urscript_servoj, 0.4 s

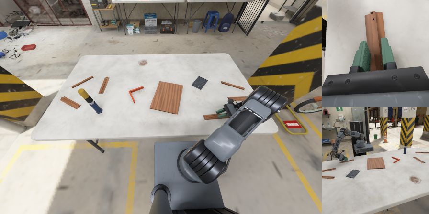R joints 52 61 79 28 89 21, 379 -266 35, -4 82 -57, 100 5 0, 23. Torso joints 455. Base. Camera 11 164 710, 55 -2 -83, -3 -100 0
servoj([0.9132, 1.0653, 1.3872, 0.4959, 1.5470, 0.3648])
rq_move(191)
set_torso([0.455])
set_base([0.000, 0.000, 0.0000])

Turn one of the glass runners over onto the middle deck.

servoj([0.9130, 1.0811, 1.3783, 0.4963, 1.5402, 0.3616])
